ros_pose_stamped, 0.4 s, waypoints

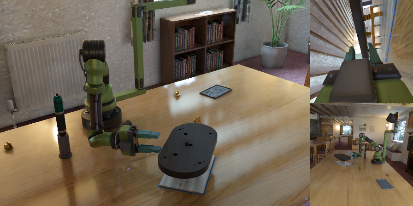R 405 -5 91, 79 61 7, 6 4 -100, 43. Camera 1268 -612 718, -74 52 -42, 58 81 -2
pose: {position: {x: 0.4054, y: -0.0053, z: 0.0910}, orientation: {x: -0.612, y: 0.300, z: -0.323, w: 0.657}}
gripper: {position: 0.0427}

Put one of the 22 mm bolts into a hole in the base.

pose: {position: {x: 0.4061, y: -0.0042, z: 0.1170}, orientation: {x: -0.612, y: 0.300, z: -0.323, w: 0.657}}
